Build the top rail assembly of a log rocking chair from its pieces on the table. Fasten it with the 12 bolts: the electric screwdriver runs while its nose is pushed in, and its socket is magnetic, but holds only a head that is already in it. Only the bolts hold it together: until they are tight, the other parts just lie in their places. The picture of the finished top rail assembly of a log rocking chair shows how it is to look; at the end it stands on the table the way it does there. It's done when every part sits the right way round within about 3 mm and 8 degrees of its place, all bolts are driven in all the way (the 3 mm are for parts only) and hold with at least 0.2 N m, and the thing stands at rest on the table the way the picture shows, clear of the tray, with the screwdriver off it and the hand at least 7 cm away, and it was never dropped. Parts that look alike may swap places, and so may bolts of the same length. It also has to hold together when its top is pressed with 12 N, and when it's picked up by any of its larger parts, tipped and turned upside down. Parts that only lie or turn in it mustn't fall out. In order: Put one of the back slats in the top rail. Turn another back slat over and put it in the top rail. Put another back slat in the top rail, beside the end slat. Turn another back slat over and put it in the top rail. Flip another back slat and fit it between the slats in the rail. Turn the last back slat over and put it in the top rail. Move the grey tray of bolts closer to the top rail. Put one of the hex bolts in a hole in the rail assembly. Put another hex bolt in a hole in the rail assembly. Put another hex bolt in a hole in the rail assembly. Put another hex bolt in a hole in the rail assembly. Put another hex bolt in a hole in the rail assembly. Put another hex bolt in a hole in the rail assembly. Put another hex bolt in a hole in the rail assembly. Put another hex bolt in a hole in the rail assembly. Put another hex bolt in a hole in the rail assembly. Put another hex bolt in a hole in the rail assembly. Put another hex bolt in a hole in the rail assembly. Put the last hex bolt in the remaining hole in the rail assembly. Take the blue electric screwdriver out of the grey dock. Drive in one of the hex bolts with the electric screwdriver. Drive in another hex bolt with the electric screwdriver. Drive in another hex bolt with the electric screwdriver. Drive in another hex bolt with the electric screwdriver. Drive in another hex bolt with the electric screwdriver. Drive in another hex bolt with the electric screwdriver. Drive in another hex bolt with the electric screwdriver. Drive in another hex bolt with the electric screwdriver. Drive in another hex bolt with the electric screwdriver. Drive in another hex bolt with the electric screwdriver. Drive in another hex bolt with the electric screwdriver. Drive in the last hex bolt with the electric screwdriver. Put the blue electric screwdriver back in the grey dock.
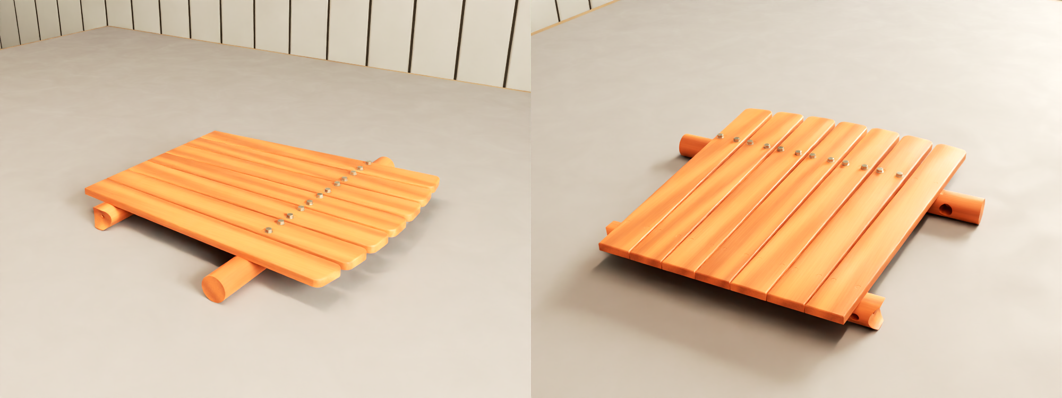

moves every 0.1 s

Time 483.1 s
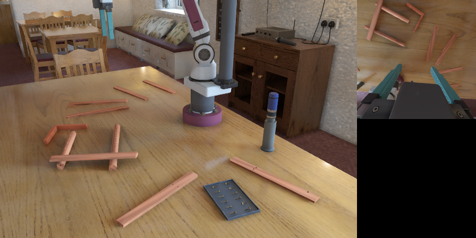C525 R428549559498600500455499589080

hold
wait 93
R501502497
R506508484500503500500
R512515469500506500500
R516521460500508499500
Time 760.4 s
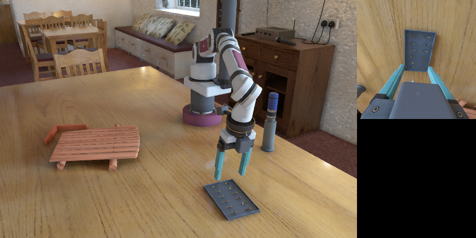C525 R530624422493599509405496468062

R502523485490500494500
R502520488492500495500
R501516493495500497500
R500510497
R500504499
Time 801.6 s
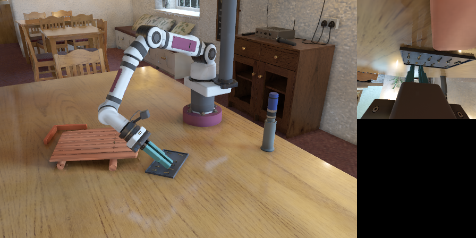C525 R490635459575563479528499596010

R500505500
R500504500
R500504500
hold
hold
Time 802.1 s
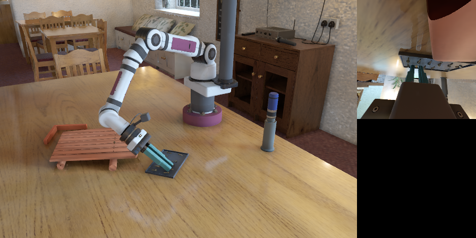C525 R490637459575563479528499596010

R500501500
hold
hold
hold
hold
hold
hold
R500501500500500500490
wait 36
R500500500
R499491500501500502500
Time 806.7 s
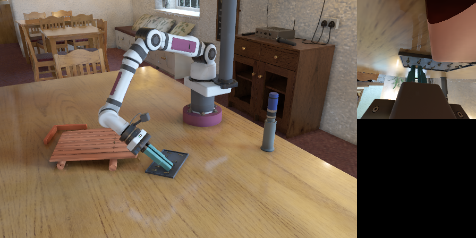C525 R490637459575563479528499596006

R497479501503502503500
R486477506509506509500
R472481513516511516500
R464487517521514521500
R462493519523515523500
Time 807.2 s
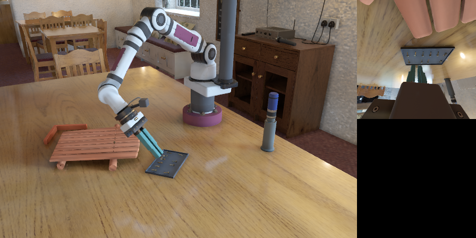C525 R481626464556581483544488589006

R462495519523515524500
R463495519523515524500
R464495520523516524500
R464494520523516525500
R463493520524516525500
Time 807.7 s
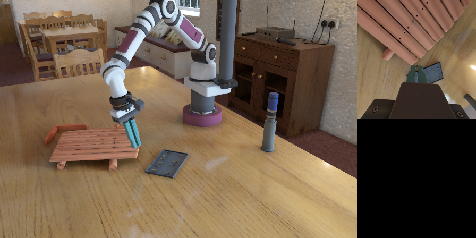C525 R463622473516598511574481564006

R462494521524516525500
R462495521522514523500
R464497520519512521500
R474503516514509516500
R485508510509506510500
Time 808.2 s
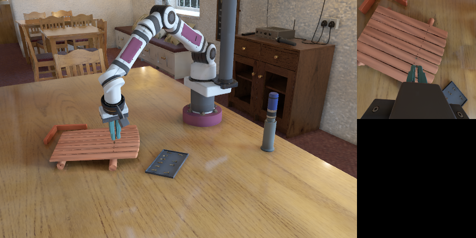C525 R447620482487589544592494539006

R493513505505503505500
R498515502
R500510501
R501504500
hold
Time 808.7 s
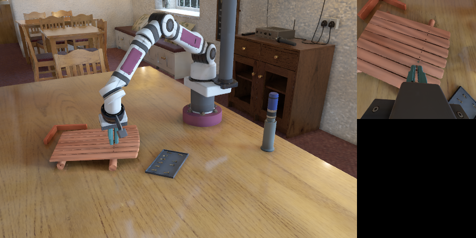C525 R445626483485586548593496536006

R500500500
hold
hold
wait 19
R500501500
R499502499
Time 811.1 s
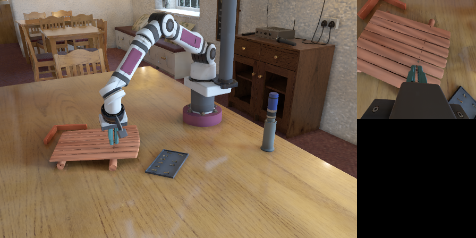C525 R445626483485586548593496536006

R499503499
R500503499
R500503500
R500502500
R500502501
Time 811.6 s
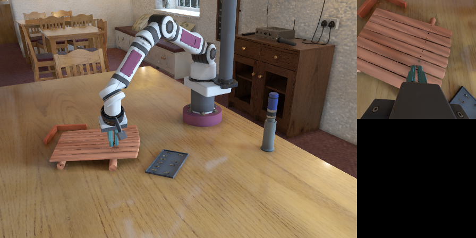C525 R445627482485586548593496536006

R501502500
R501502500
hold
R500501500
hold
